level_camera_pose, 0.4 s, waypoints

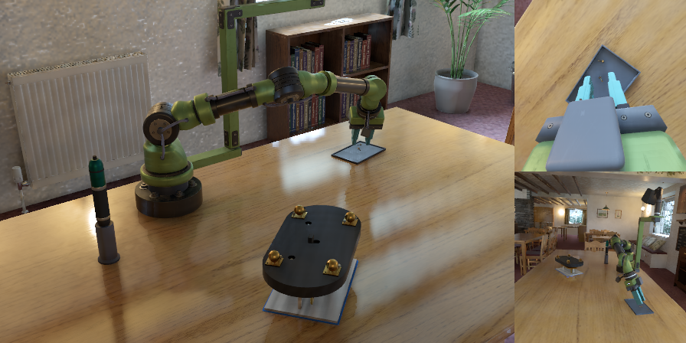R 299 677 1701, -3 88 48, 100 3 2, 30. Camera 718, -1 42 91, 100 2 0
R575669675497588548600503502030

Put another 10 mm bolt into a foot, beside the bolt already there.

R574670679497587550600499508030
